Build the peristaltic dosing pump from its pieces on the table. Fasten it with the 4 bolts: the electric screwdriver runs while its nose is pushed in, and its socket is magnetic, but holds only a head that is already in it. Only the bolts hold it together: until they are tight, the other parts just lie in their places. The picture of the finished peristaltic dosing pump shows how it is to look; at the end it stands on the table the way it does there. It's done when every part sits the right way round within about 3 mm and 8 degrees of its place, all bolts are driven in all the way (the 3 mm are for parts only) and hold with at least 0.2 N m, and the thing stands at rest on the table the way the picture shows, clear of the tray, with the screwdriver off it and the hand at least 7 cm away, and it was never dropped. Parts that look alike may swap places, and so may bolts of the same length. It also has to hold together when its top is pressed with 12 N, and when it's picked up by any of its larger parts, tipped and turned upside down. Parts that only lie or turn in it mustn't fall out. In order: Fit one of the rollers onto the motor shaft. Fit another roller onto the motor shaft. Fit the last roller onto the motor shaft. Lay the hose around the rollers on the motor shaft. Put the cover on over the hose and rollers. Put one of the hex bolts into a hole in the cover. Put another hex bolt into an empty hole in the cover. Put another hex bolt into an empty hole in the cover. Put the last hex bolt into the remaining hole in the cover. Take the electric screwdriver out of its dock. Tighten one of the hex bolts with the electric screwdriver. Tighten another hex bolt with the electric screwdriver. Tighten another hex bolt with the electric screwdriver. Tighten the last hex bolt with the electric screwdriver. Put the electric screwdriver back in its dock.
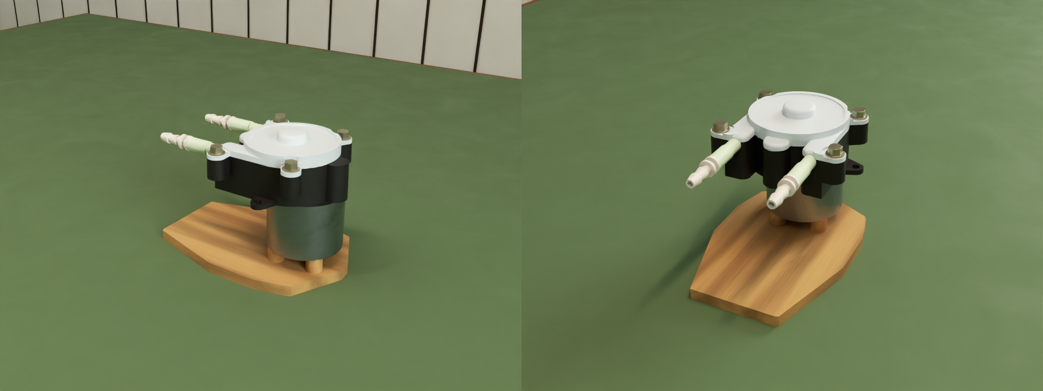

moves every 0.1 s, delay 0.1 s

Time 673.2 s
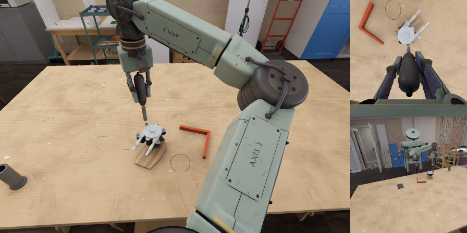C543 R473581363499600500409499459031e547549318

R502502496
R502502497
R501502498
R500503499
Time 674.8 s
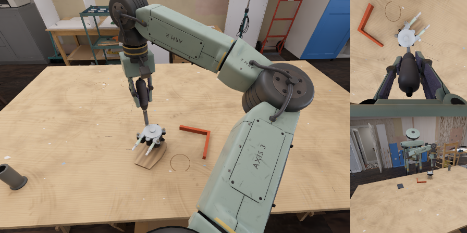C543 R474584361499600499409499459031e549550317

R500506501
R500506501
hold
R500507501
R500508501
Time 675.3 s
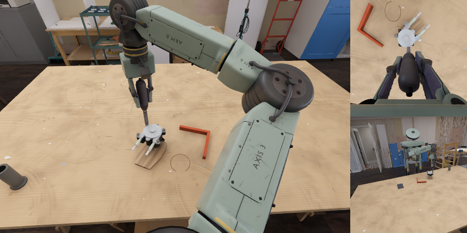C543 R474585361499600499409499459031e549550317

R501509501
R501509501
hold
R500509501
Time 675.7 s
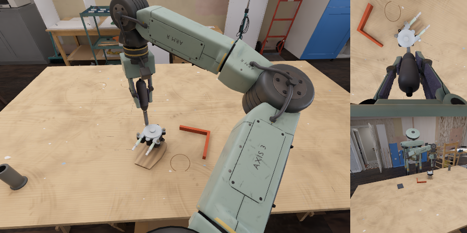C543 R474585361499600499409499459031e549550317

hold
hold
R501508501
hold
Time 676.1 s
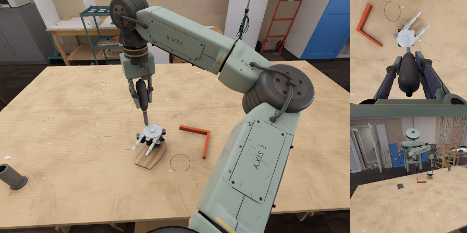C543 R474585361499600499409499459031e549550317

R501509501
hold
hold
hold
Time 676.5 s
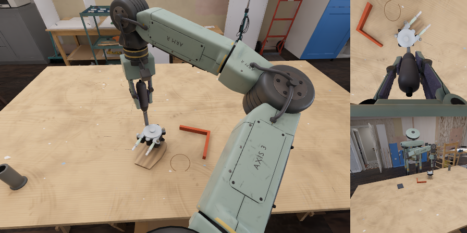C543 R474586361499600500409499459031e549551317

hold
R500506501
hold
hold
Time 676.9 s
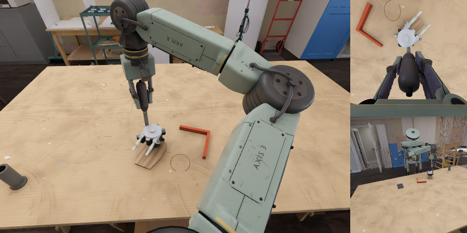C543 R474586361499600500409499459031e549551317

hold
hold
R500506501
hold
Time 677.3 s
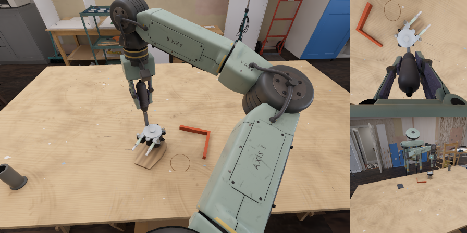C543 R474586361499600500409499459031e549551317

hold
hold
hold
R501506500
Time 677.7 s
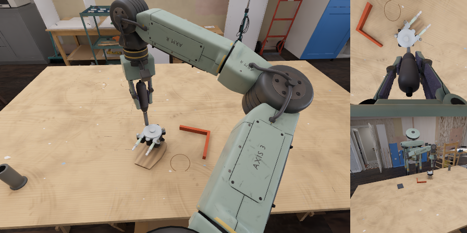C543 R474586361499600499409499459031e549551318

hold
hold
R500506501
hold
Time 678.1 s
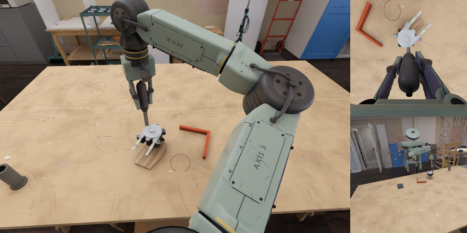C543 R474587361499600500409499459031e549551317

hold
hold
hold
hold
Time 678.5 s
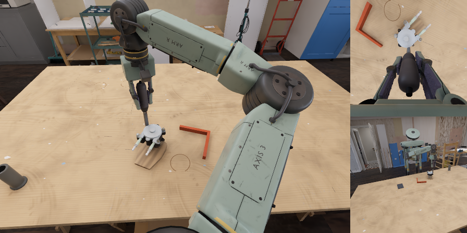C543 R474587361499600499409499459031e549551318

R500506500
hold
hold
hold
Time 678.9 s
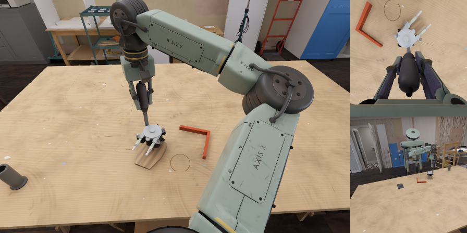C543 R474587361499600500409499459031e549551317

hold
hold
hold
hold
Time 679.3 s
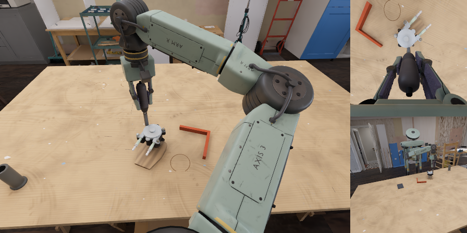C543 R474587361499600500409499458031e549551317

hold
hold
hold
hold
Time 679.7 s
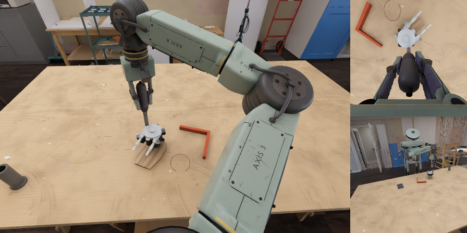C543 R474587361499600500409499459031e549551317

hold
hold
hold
hold
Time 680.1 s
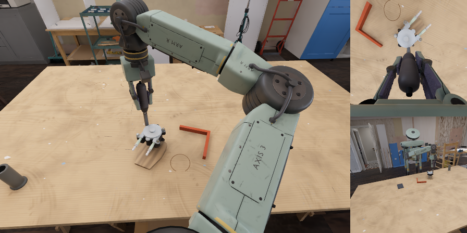C543 R474587361499600500409499459031e549551317

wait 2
R501504500
R501502500
R500500501
R500498501
R500497500
R501495500
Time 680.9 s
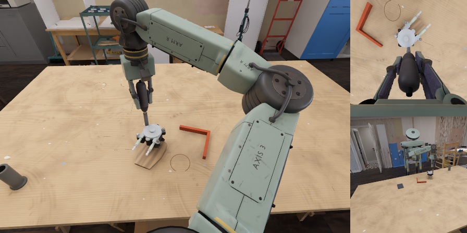C543 R474586361499600499409499459031e549551317

R501492500
R502488497
R504488492
R509490485
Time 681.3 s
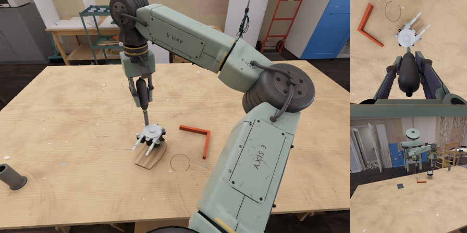C543 R475583361499600500409499459031e549549317

R514493477500499500500
R516495472
R517496471
R515498475
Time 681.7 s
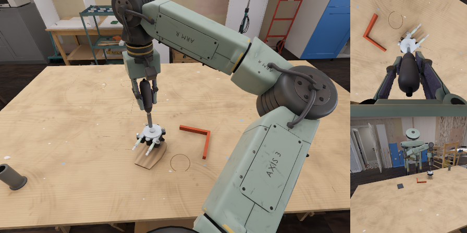C543 R481580350499600501409500458031e558549309

R510499483
R506499491
hold
hold
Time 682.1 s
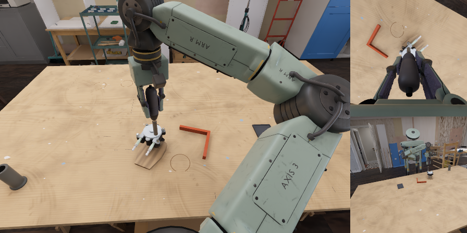C543 R485580344499600500409499458031e562549306

R500500500
hold
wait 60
R500500499
R501501498
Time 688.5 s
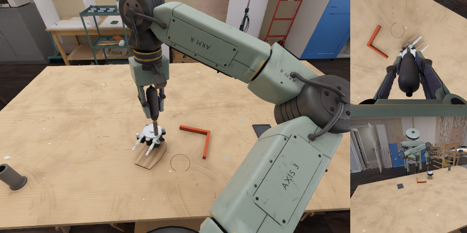C543 R485580344499600500409499458031e562549306

R501502497
R501502496
R501503496e503495495
R501503496e503491492
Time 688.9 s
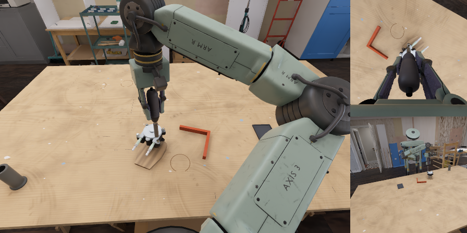C543 R485581343500600500409500458031e562550306

R501503496e503490492
R501503497e502492493
R501503499
R500503500
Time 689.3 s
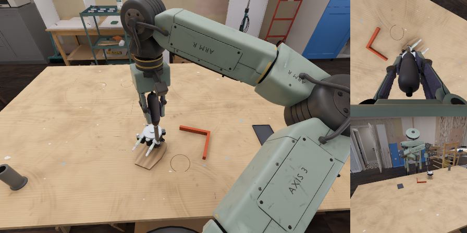C543 R486583342500600500409500458031e564547303

R501502500
hold
R501501499
hold
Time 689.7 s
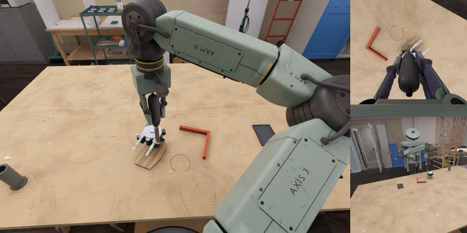C543 R486584342499600500409499458031e564547302

R500502500
R500503500
R500504500
R500504500
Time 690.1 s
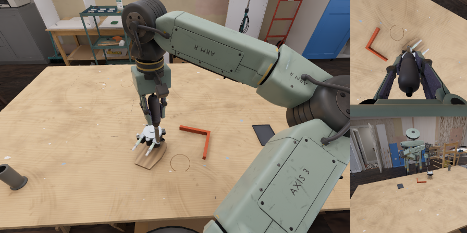C543 R486584341499600500409499458031e564547302

R501505500
R501505500
R500506500
hold
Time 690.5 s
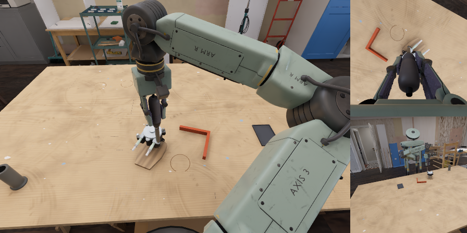C543 R487585341500600500409500458031e565547302

R500506501
hold
R500504500
R500505500
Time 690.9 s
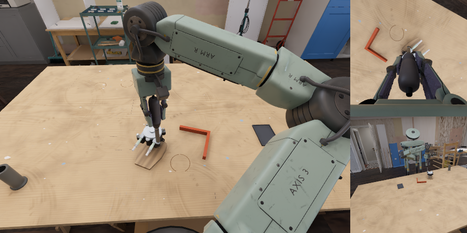C543 R486586342499600500409499458031e565548303

R500506500
hold
R500505501
hold
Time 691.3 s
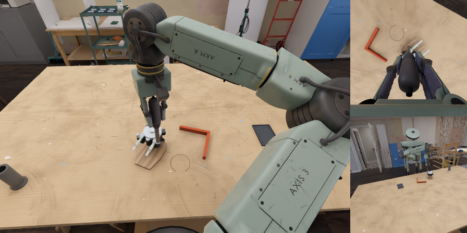C543 R486586341499600500409499458031e565548303

hold
hold
hold
hold
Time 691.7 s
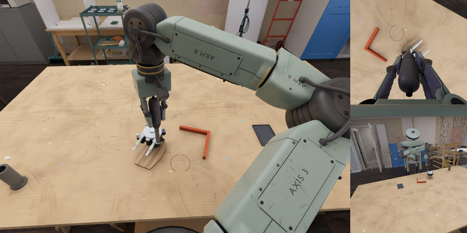C543 R486587342499600499409499458031e565548303

R500505500
hold
R500504500
hold
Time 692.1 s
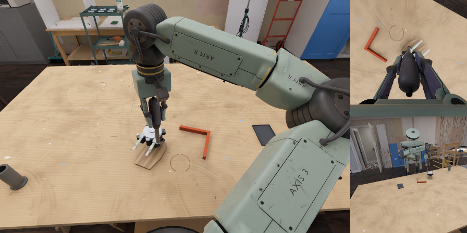C543 R486587342499600500409499458031e565548303

hold
R500504500
hold
R500505501
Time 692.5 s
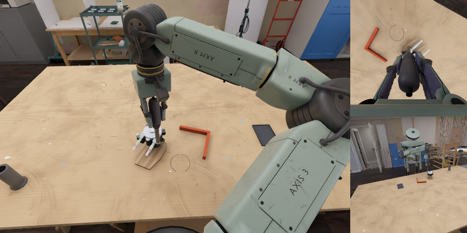C543 R486587341499600500409500458031e565548303

hold
hold
hold
R500504500
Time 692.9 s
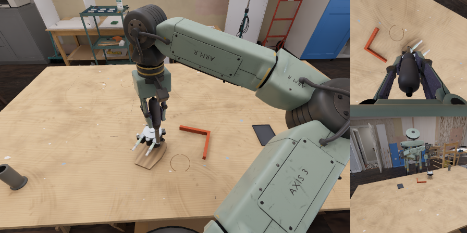C543 R486587342499600500409499458031e565548303

hold
hold
R500505500
hold
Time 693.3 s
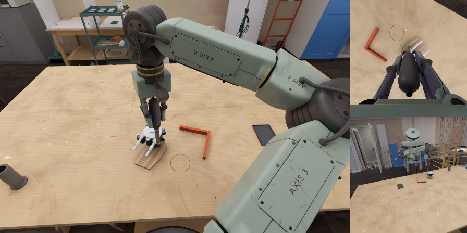C543 R486587341500600500410500457031e565548303

hold
hold
hold
hold
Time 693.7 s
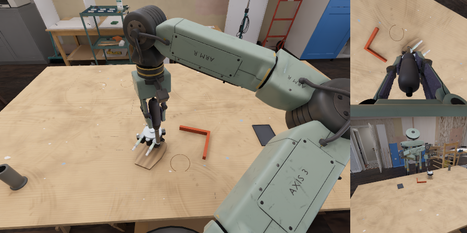C543 R486587341500600500409500458031e565549303

hold
hold
R500505500
hold
hold
R500505501
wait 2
